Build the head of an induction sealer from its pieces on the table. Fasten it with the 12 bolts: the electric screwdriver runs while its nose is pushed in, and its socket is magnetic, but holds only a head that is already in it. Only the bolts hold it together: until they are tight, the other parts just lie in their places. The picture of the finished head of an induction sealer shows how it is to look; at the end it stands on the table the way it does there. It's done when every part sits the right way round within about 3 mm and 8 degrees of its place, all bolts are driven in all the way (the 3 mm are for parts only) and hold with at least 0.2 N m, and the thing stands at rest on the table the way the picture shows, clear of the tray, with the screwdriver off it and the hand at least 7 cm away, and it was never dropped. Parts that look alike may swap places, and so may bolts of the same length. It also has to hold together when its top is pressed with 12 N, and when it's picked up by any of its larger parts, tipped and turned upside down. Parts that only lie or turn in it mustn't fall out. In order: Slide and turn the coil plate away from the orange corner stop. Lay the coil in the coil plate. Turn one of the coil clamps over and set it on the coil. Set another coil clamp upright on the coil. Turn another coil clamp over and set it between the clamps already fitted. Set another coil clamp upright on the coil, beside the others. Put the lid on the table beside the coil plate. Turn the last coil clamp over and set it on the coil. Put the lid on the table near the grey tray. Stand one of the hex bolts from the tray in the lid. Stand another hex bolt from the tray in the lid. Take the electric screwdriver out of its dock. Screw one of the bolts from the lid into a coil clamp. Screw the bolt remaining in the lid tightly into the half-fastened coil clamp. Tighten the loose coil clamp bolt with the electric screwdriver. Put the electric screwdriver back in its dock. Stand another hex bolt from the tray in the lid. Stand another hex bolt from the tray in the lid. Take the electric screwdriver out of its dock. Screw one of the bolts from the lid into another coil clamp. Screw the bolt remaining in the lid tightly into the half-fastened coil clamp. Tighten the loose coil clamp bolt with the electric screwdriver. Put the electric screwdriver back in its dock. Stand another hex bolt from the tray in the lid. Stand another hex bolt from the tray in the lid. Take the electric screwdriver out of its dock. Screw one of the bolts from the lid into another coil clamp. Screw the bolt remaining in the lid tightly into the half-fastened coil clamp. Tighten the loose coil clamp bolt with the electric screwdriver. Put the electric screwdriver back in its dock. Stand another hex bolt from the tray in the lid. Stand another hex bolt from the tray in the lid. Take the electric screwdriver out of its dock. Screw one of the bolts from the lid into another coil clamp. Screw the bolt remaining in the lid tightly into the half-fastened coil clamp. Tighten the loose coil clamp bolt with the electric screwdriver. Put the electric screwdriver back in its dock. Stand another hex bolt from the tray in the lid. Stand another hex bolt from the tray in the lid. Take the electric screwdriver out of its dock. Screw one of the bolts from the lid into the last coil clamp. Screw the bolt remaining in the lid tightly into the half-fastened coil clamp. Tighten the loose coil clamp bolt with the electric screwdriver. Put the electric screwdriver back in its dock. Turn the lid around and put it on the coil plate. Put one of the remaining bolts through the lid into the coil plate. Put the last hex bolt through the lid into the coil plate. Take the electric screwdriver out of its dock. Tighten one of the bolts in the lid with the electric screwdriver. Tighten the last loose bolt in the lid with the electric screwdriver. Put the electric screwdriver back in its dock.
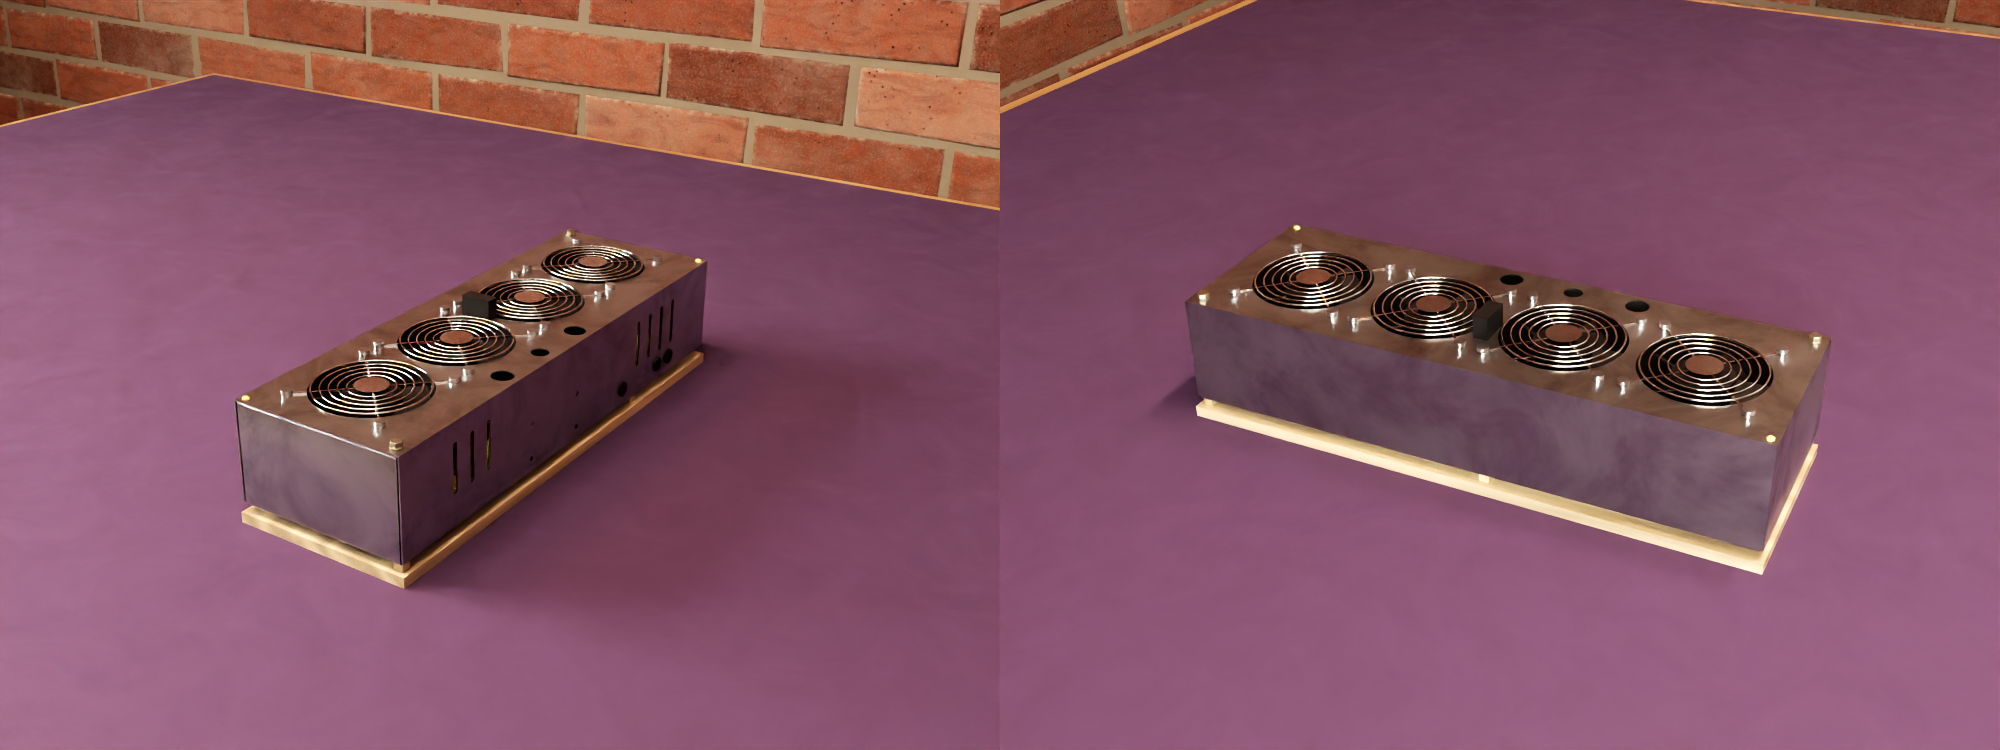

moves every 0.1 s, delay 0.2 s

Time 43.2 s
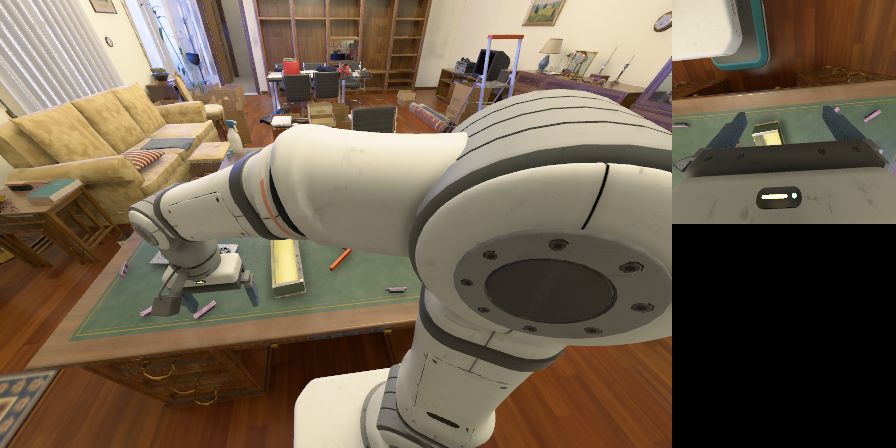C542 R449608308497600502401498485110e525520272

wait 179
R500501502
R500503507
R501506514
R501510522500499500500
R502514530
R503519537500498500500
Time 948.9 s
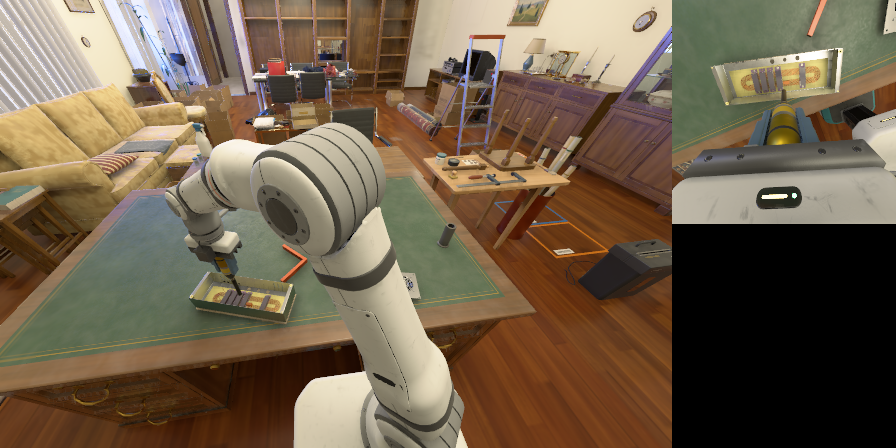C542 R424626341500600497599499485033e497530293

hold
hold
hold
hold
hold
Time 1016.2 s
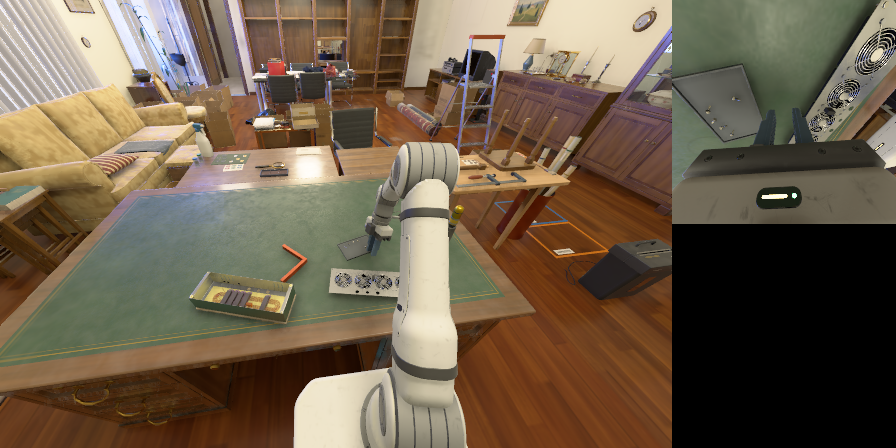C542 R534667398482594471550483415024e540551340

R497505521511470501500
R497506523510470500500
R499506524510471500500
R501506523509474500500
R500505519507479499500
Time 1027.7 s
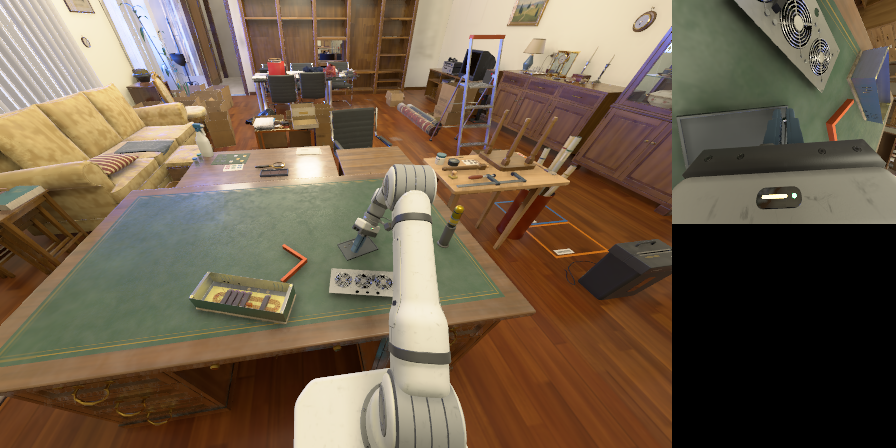C542 R522672400450573454433433466007e541569354

R493498493478521494500
R494497493477520493500
R493497493477519493500
R493497493476518493500
R493497493475517493500
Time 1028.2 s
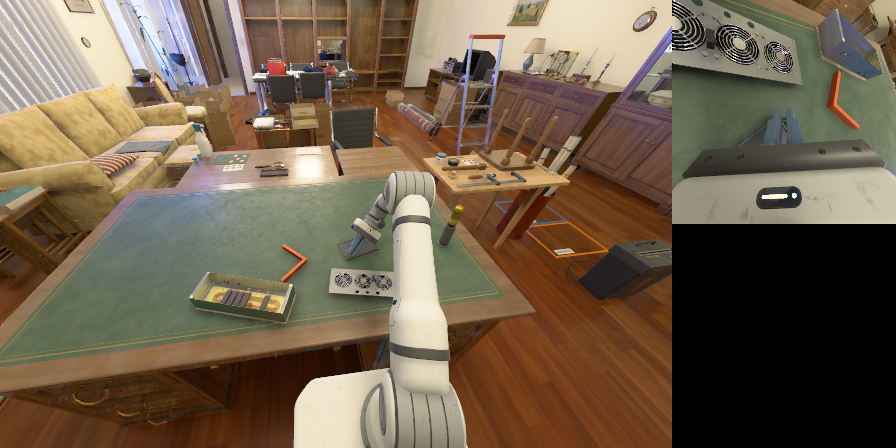C542 R519671395440561448423439517007e543573356

R493498494475516492500
R493497494474514492500
R493497494474513493500
R494498494476511493500
R495498495480509494500
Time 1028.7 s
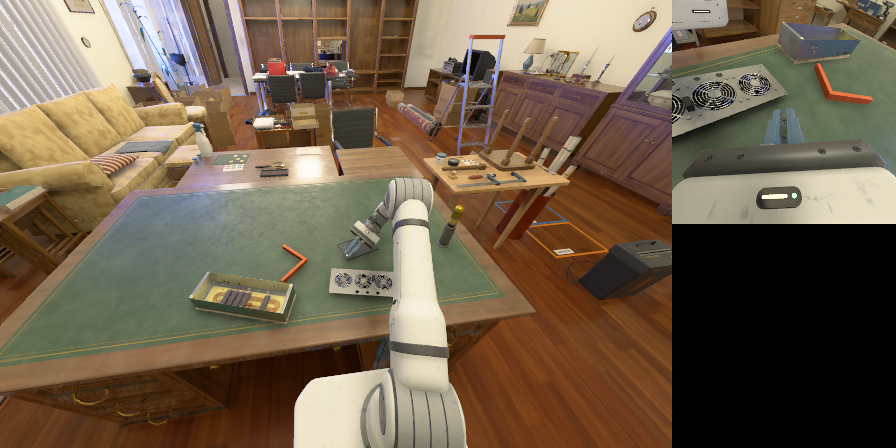C542 R515668390432544442428470562007e544579359

R496498496485506496500
R498498497490503497500
R499499499495502499500
hold
R500500500500500500500
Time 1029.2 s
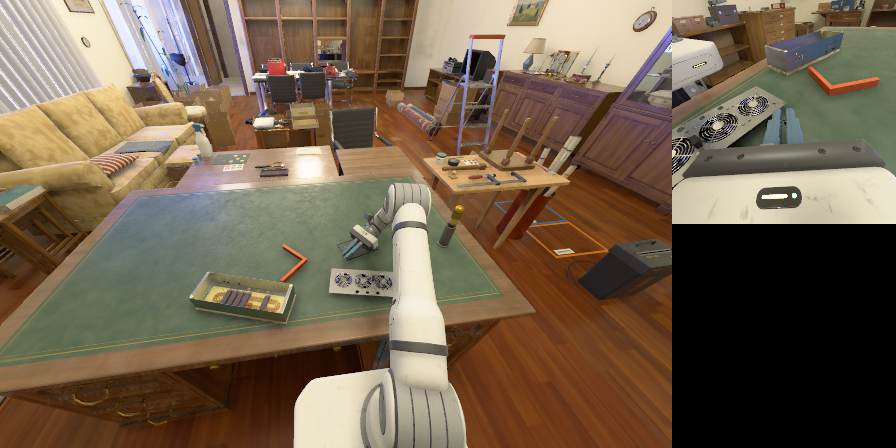C542 R513667388428532439435496576007e545584361

hold
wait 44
R500500499
R497500497
R493499494
R488500490
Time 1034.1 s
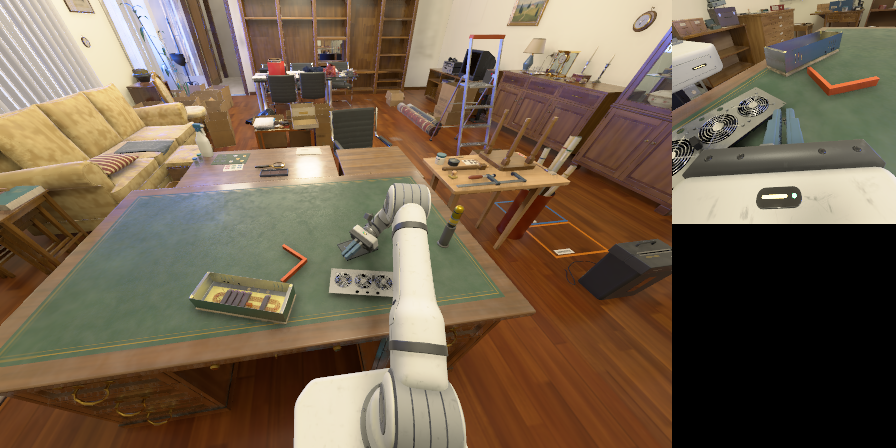C542 R513667388427532439435496576007e545584361

R484500486
R482500484
R483501484
R487502487
R491502490
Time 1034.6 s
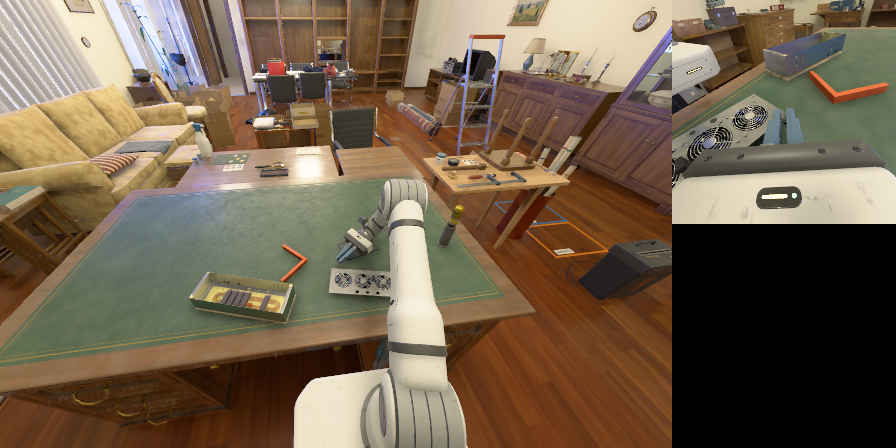C542 R505667381427532439435497576007e540579359

R494502494
R497502497
R499501499
hold
hold
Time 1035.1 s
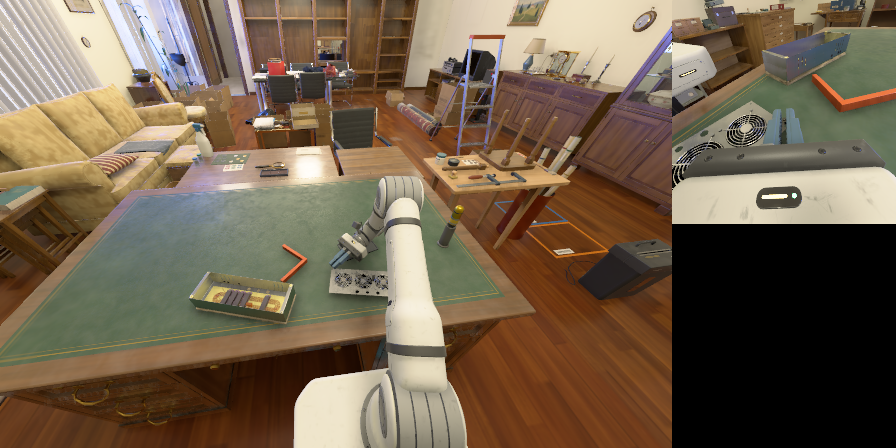C542 R501668377427532439435497576007e538578358

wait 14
R500501499
hold
R500501500
R500501500
R500502500
R500502500
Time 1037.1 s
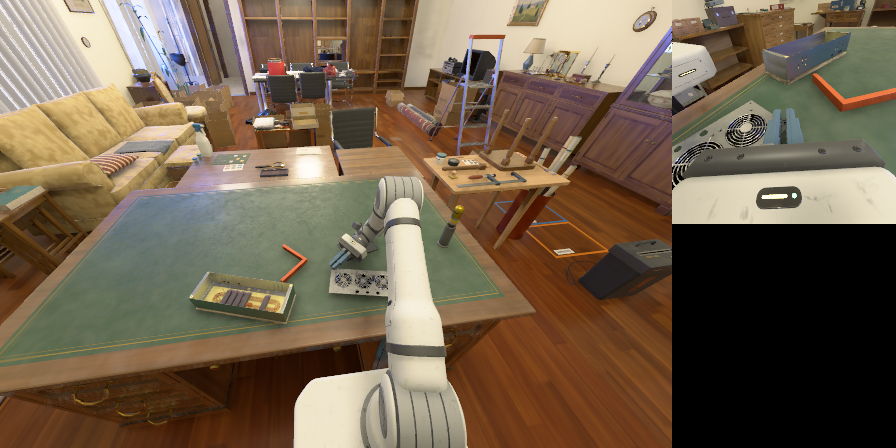C542 R501669377427532439435497576007e538578359

R500502500
hold
R500502500
hold
R500502500
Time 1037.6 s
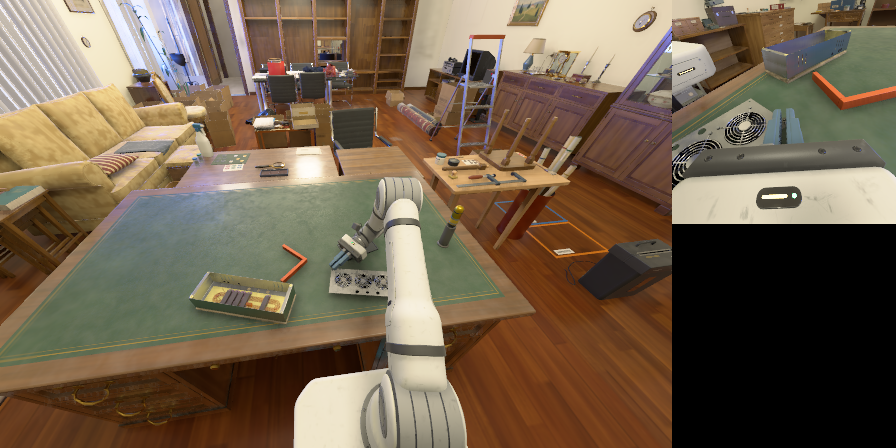C542 R501670377427532439435497576007e538579359

hold
R500501499
hold
hold
hold
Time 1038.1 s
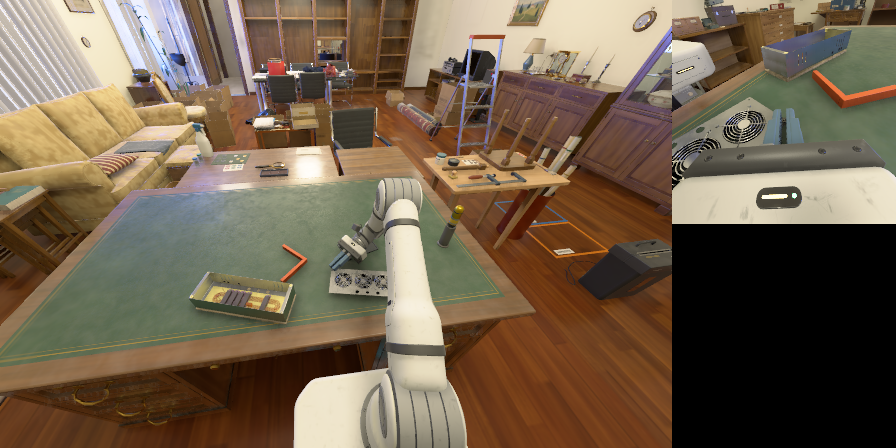C542 R501671377427532439435496576007e538580359

hold
hold
hold
R500500500500500500507
hold
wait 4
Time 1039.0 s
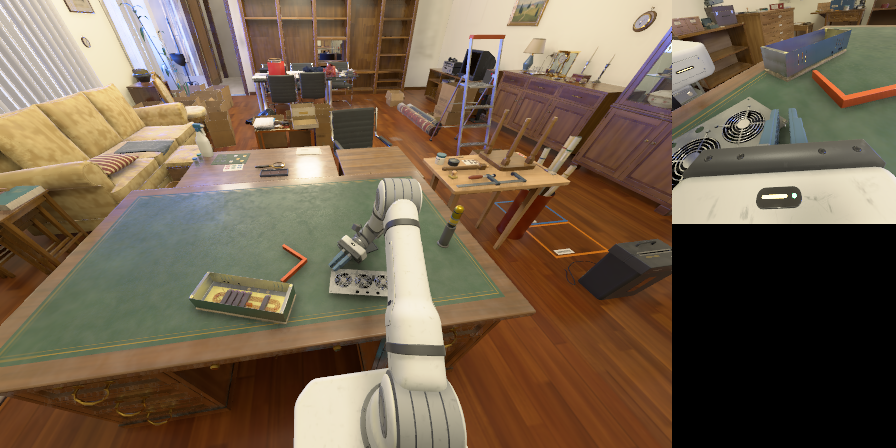C542 R501671377427532439435496576013e538580359

hold
hold
hold
hold
hold
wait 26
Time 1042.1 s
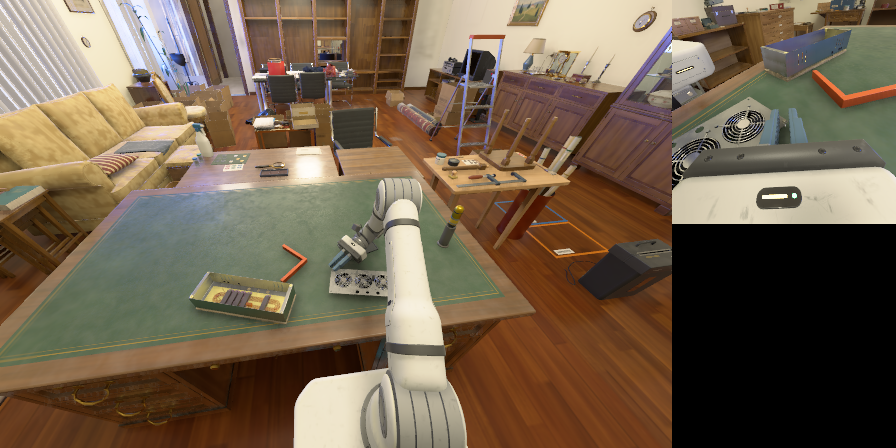C542 R501671377427532439435496576013e538580359

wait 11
R501499500
R502497501
R506493503
R511487505502500499500
R516482508505500499500
R523477510508500498500
R528474512511500497540
R533472511513500496540
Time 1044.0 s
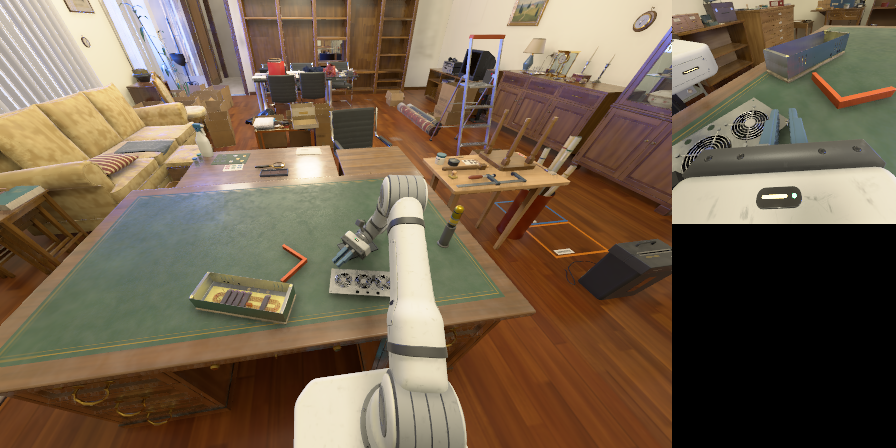C542 R505666379427535441435494576014e541576357

R536472511514499496540
R538474512515499495540
R539476513515499494537
R541478512515498493500
R543479513515498492500
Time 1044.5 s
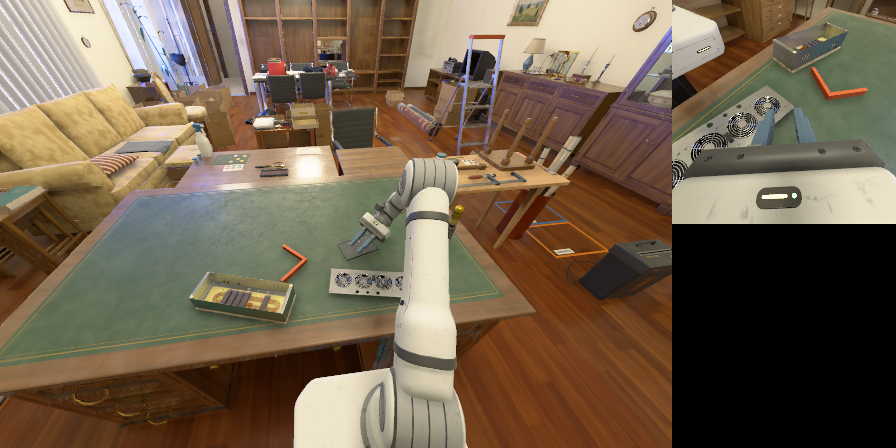C542 R523652386431553451434481573032e549561348

R543480514515498492500
R543480515514498491500
R545480515514497490500
R546481515513497490500
R547482516513497490500
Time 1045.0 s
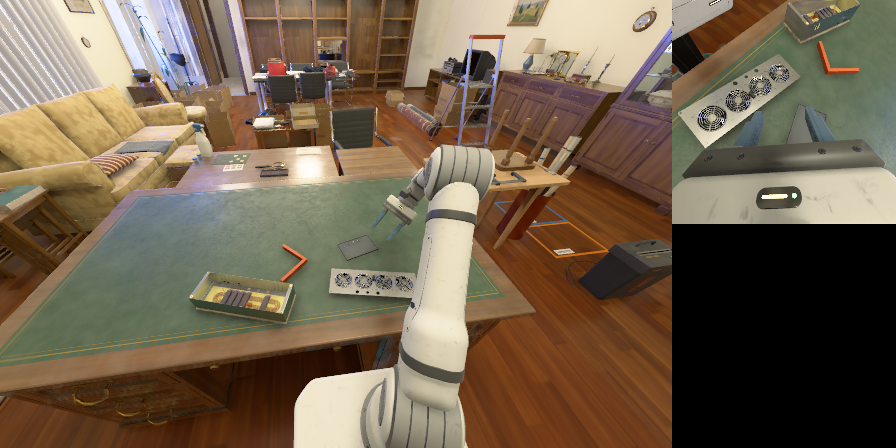C542 R546640393441574467428471564060e555551338

R547484516512497490500
R547484516512496489500
R547485516511496488500
R549485514510496488500
R550487513509496488500
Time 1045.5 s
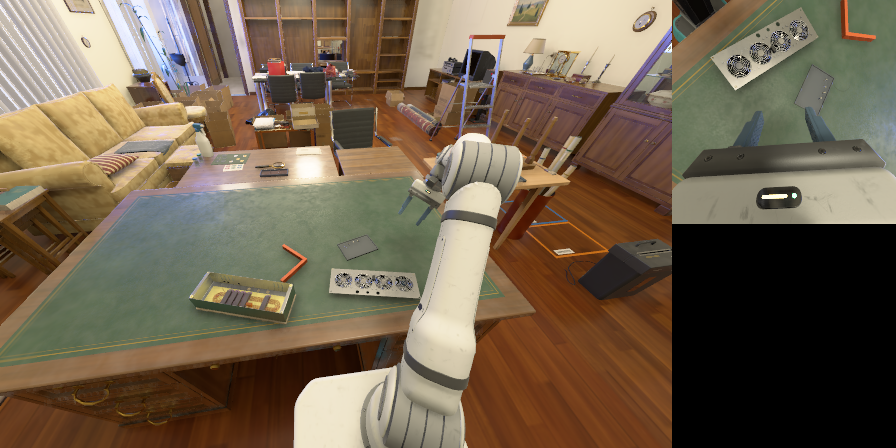C542 R572630402458589484419472552060e561548333

R551489514509495487500
R550493515508495487500
R550498516507495488500
R548501515505495488500
R542502512504496489500
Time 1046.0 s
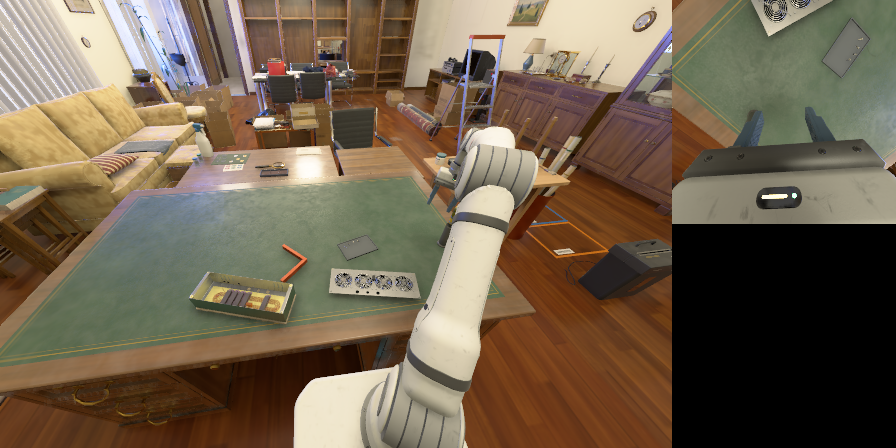C542 R599623410481598498410483541060e567550332

R534503509503497491500
R524504506502498494500
R515503504501498496500
hold
hold
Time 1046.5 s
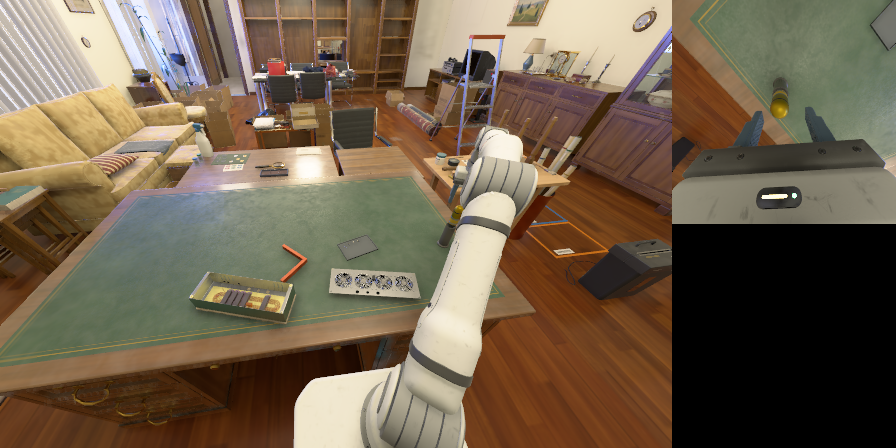C542 R619624416497600504406496534060e573557336

hold
R500500500
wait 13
R500502500500500500492
R499506499
R499514499
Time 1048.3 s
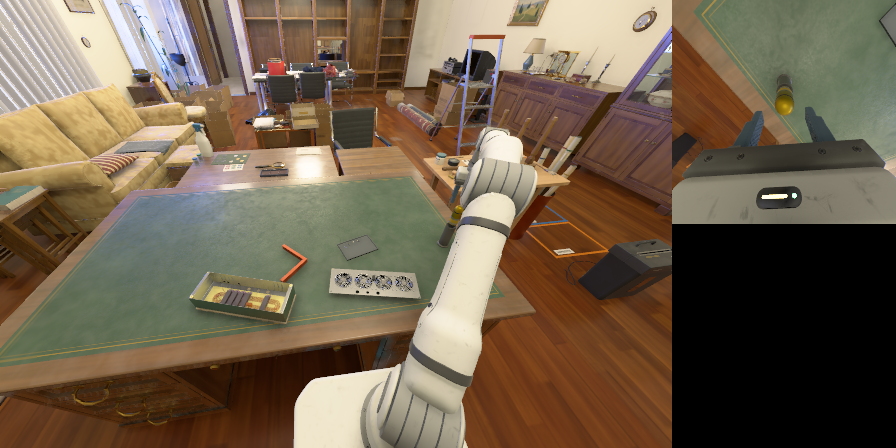C542 R621624417499600504406498533060e573557336

R500523499
R500530500
R500533500
R500531500
R500527500
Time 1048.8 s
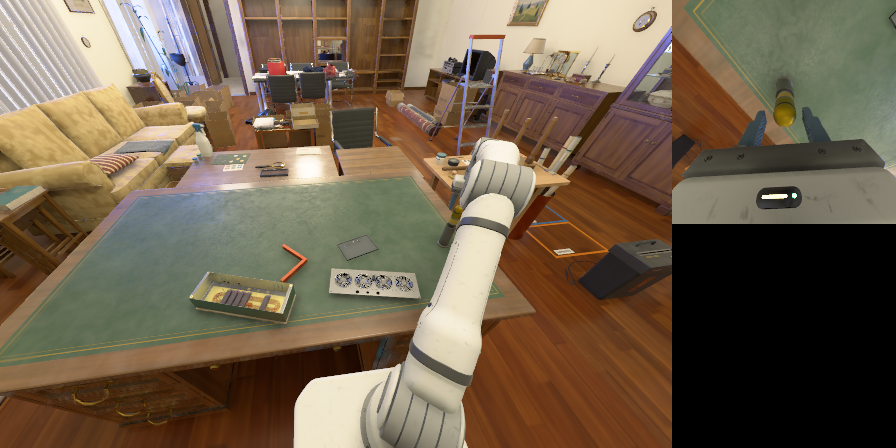C542 R621633416499600504406498533052e574559337

R500519500
R500511500
R500506499
R500503499
hold
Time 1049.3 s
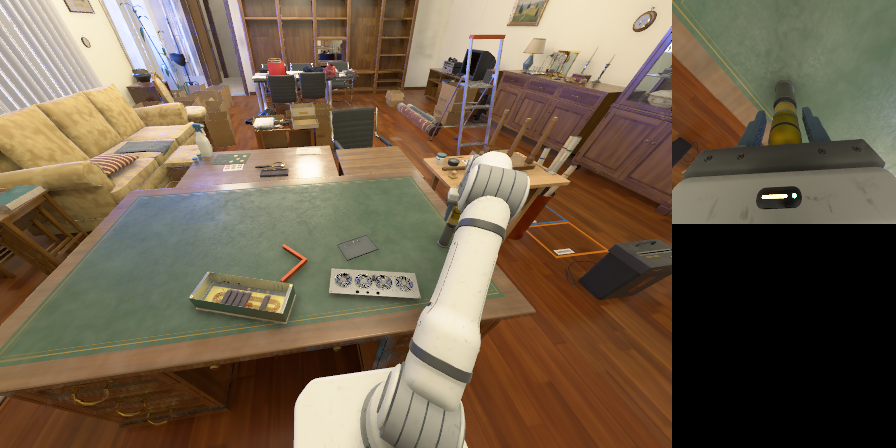C542 R621646417499600504406498533052e575562339

hold
R500499500500500500460
R500500500500500500460
R500500500500500500460
hold
R500499500500500500460
R501500499500500500465
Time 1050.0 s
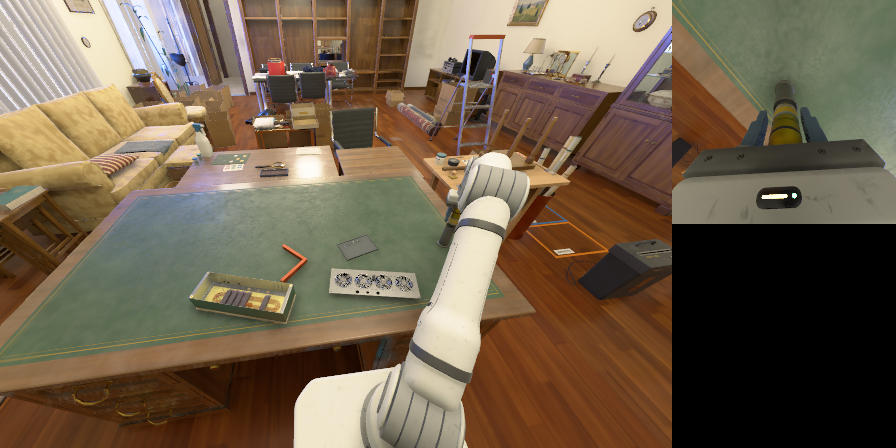C542 R621647416499600504406498533043e575562339

hold
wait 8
R502499499
R502496499
R502492498
R502485498
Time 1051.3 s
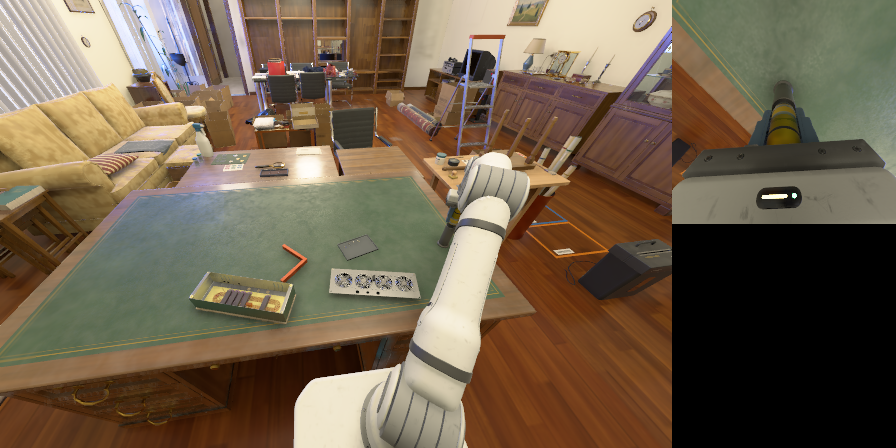C542 R620647416498600504406497533033e575562339

R501479499
R500475500
R499473501
R499472500
R499472500
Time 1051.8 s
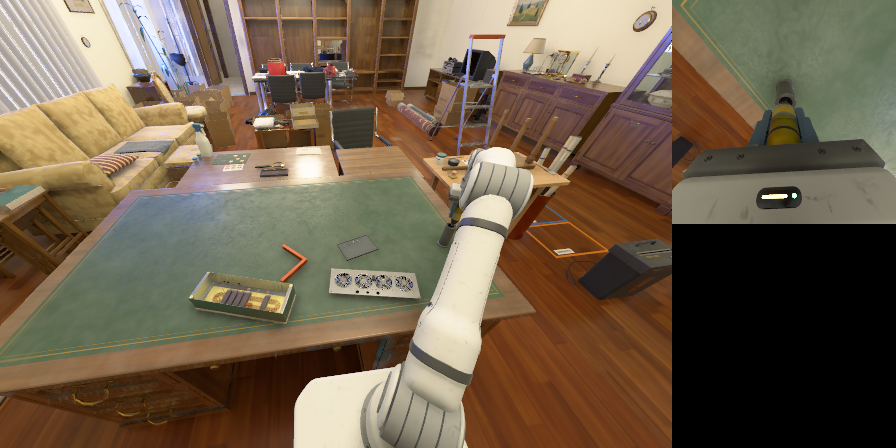C542 R621637416499600504406498533033e574559337

R500472501
R500473500
R499475497500497500500
R496477493500493500500
R491481490500488500500
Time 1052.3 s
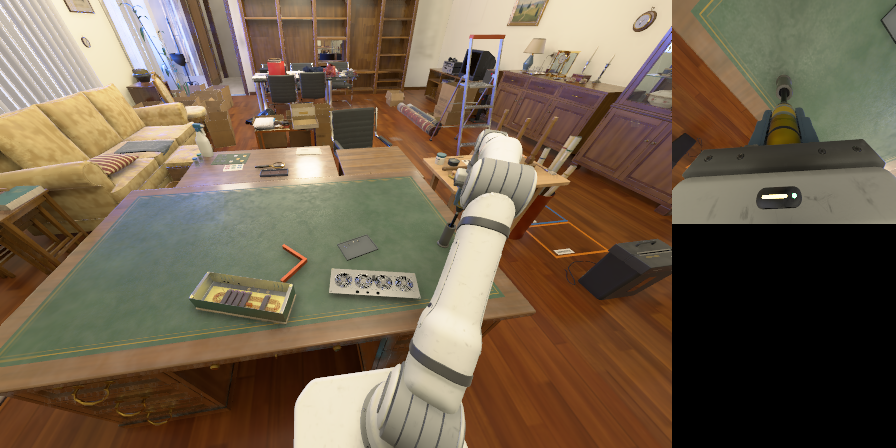C542 R621624416499600504406498533033e573557336

R486486487500482500500
R481492483500476500500
R477496479500471500500
R475500477500469500500
R475503476499469500500
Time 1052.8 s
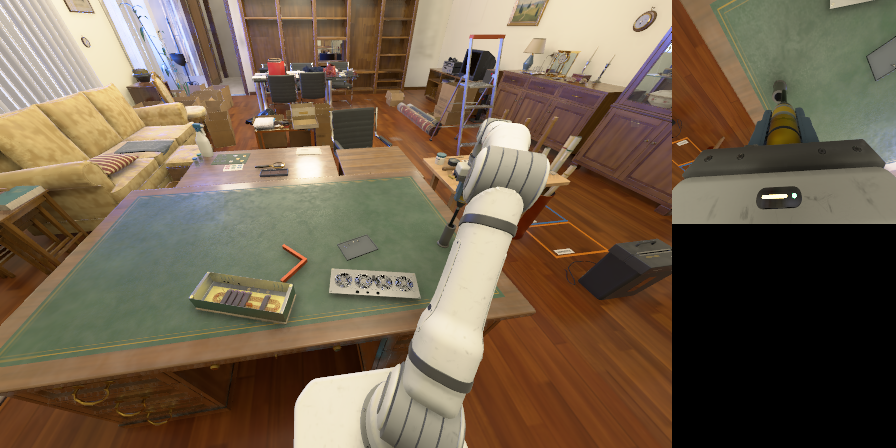C542 R614616410498600504400498500033e567545327

R476506476499469500500
R476507476500468500500
R476508476500468500500
R475509477500469500500
R475509479499469501500
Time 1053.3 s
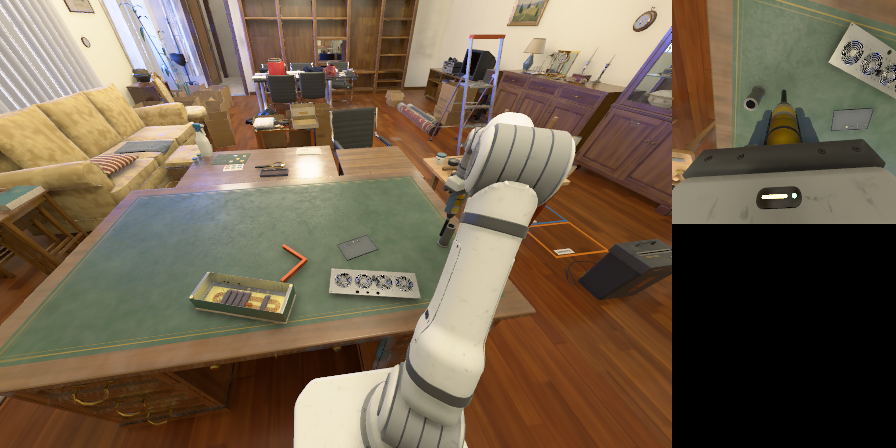C542 R602619400497600503414499449033e560536318

R475509479499469501500
R475511478500469500500
R475512477500468500500
R475514477500468500500
R476516478500470500500
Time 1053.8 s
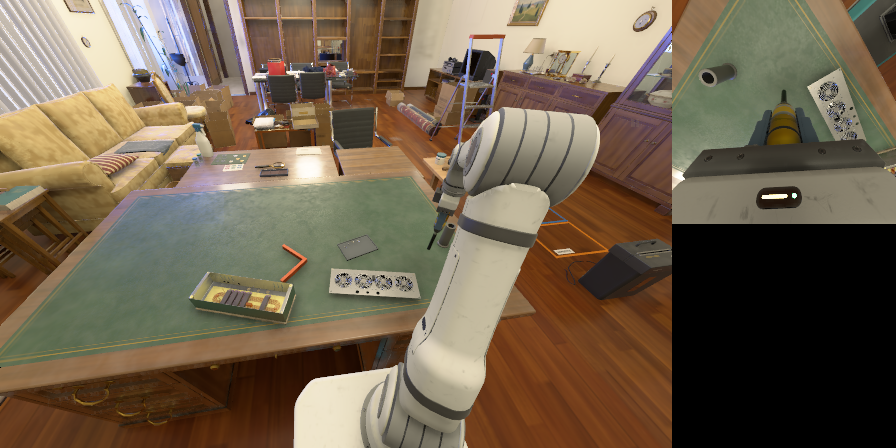C542 R587625390496600501457499410033e553530308

R478515480500473500500
R483514483500477500500
R488511488500484500500
R492506492500490500500
R496502496
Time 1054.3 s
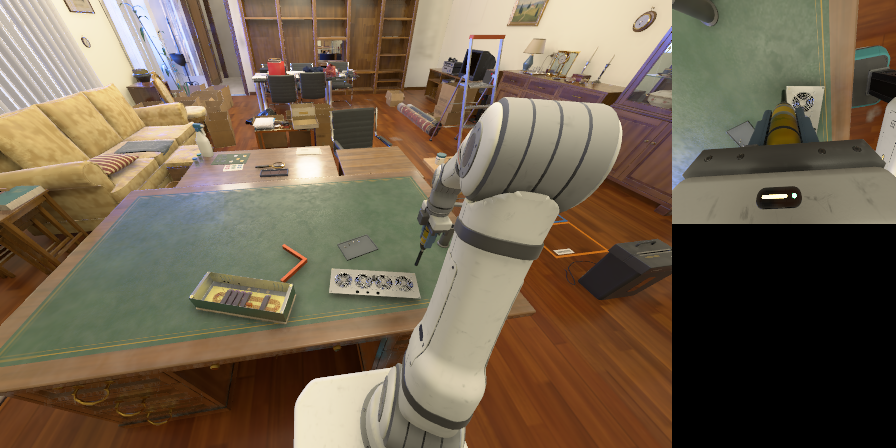C542 R573634379497600499509499400033e547526302

hold
hold
hold
R500499499
hold
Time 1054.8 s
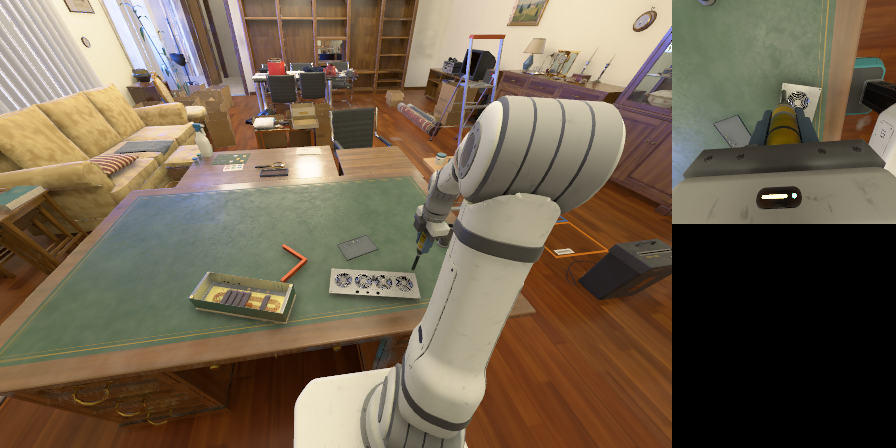C542 R571636377497600499518499402033e547526301

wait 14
R501502500
R503505499
R504508499
R504510498
R503509498
R502506499
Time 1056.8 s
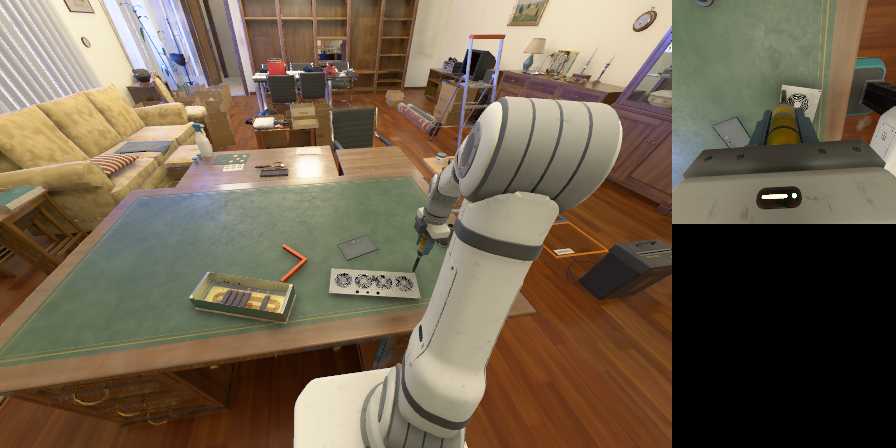C542 R572639377497600499518499402033e548526303

R501502500
hold
hold
hold
hold
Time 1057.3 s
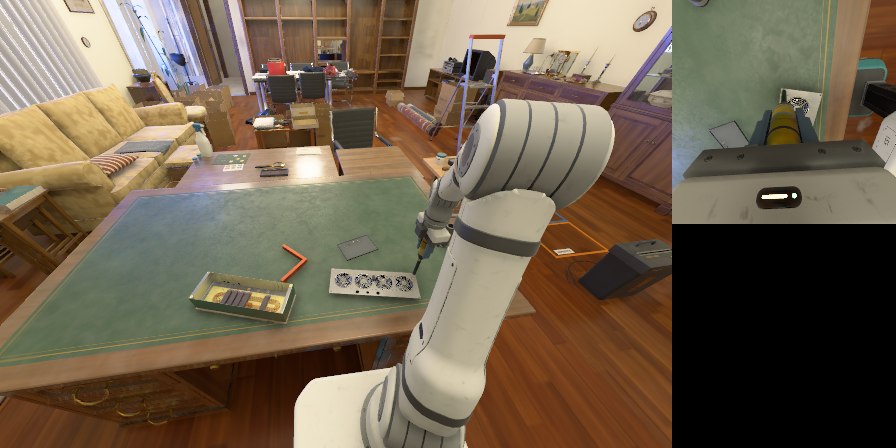C542 R573641376497600499518499402033e548527304

hold
R500502500
R500505501
R500505501
R500504500
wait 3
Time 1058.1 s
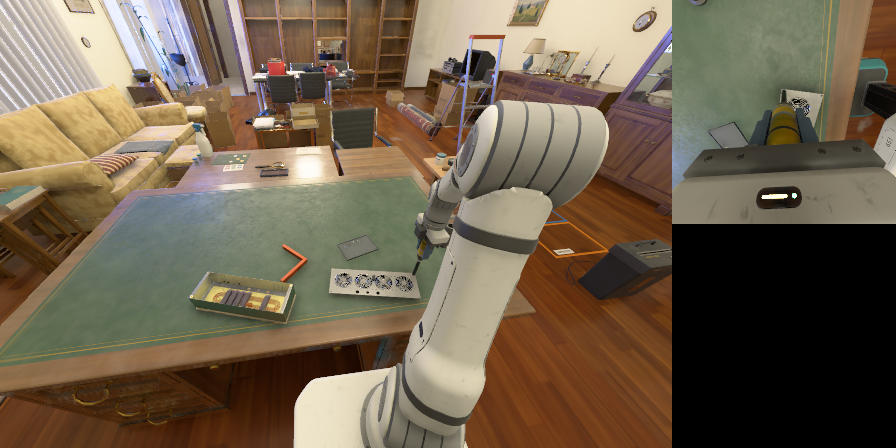C542 R573643377497600499518499402033e549527305

R500502500
hold
R499503500
hold
R500502499
R501502499
R500503500
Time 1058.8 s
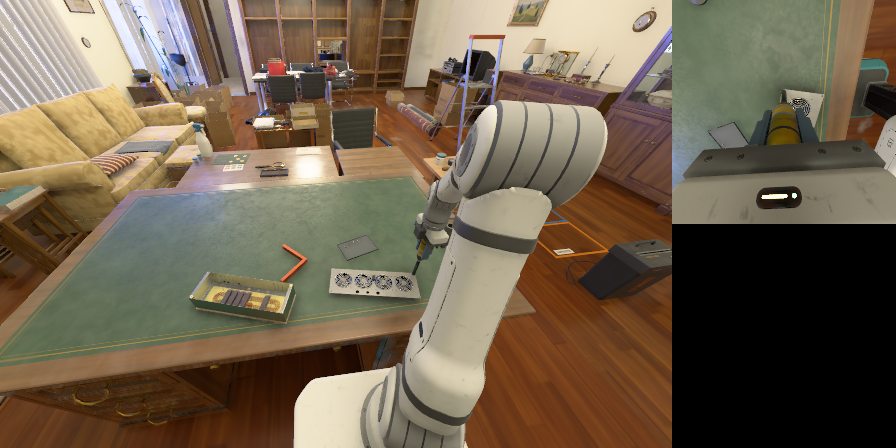C542 R573643377497600499518500402033e549527305

hold
R500502499
R500502499
R500503499
hold
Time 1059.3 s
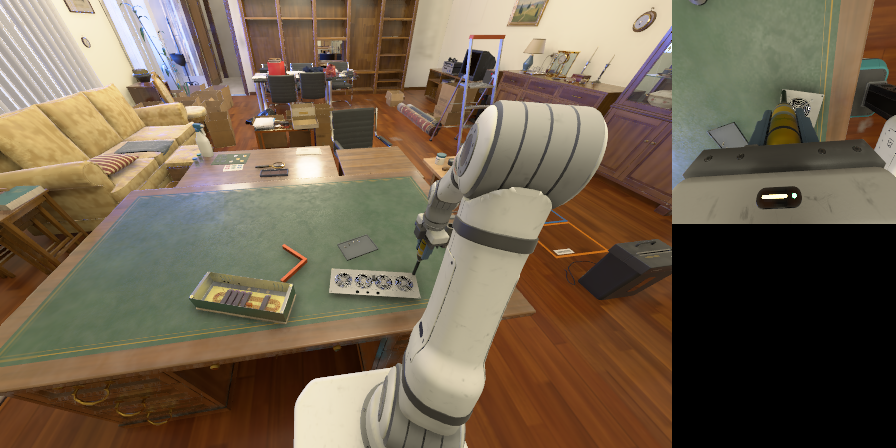C542 R573643377497600499518500402033e549528305

hold
hold
hold
hold
hold
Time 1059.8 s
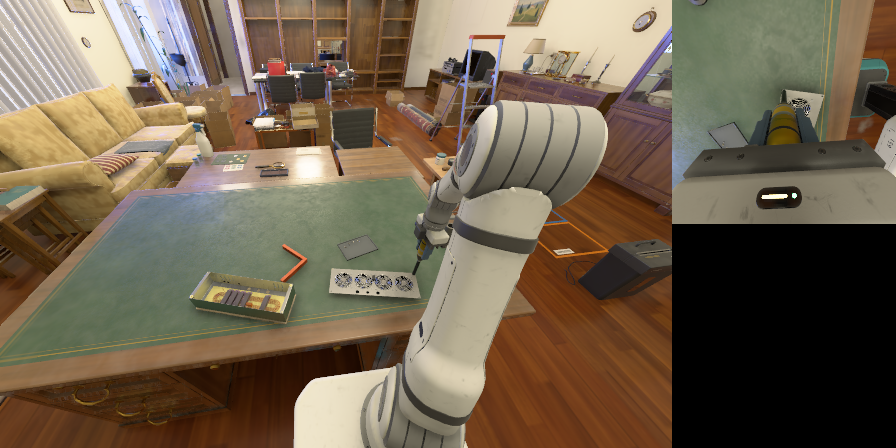C542 R573643377497600499518500402033e549528305

R500502499
R499501499
R499499499
R499497499
R500495500
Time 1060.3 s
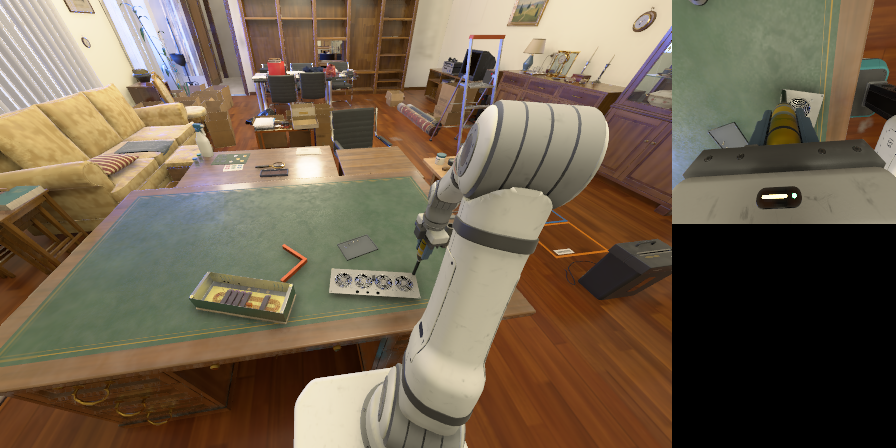C542 R573643377497600499518500402033e549527305

R500491500
R499488500
R497487499
R496489499
R496491499
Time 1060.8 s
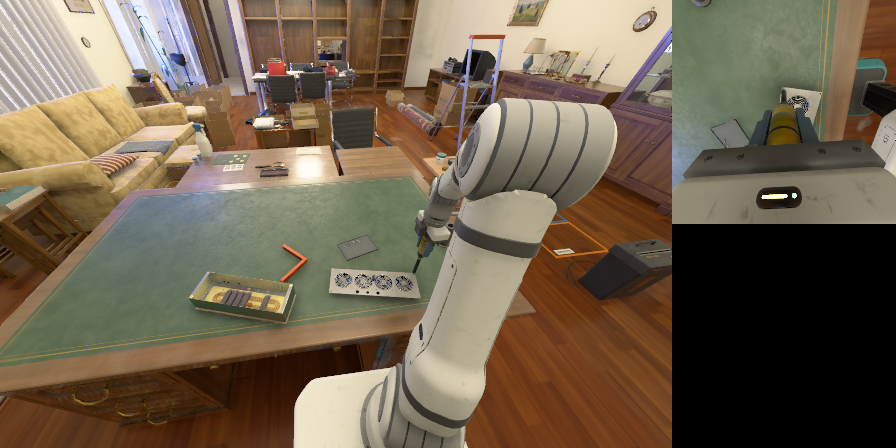C542 R572638376497600499518499402033e548526302

R497495500
R498498500
hold
hold
hold
hold
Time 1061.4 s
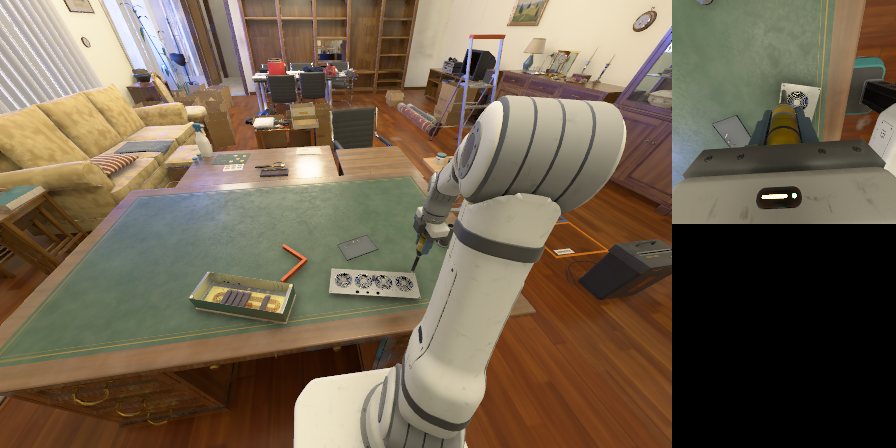C542 R571636376497600499518499402033e547526301

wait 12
R496498503500498500500
R490497506500496500500
R479497511500494500500
R469497515500492500500
R460497519500490500500
R454496521500488501500
